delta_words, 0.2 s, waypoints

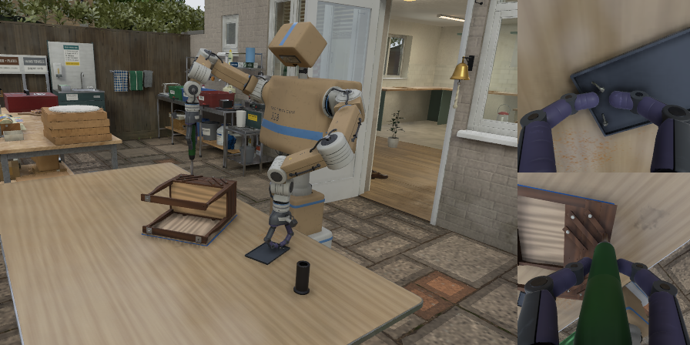R -270 359 1628, -1 100 0, 16 0 99, 23, tips 0 -19 145, 0 20 146. L 96 649 1285, 0 100 0, -81 0 -58, 10, tips 0 14 130, 0 -13 130. Base. Camera 654, 1 28 96, 100 -4 0

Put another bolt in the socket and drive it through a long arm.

R down 11 away 1 tipaway 0 close 15t500526488i500461478 L right 1 up 7 near 1 tipaway 0 open 1t500500500i500500500 B500500500
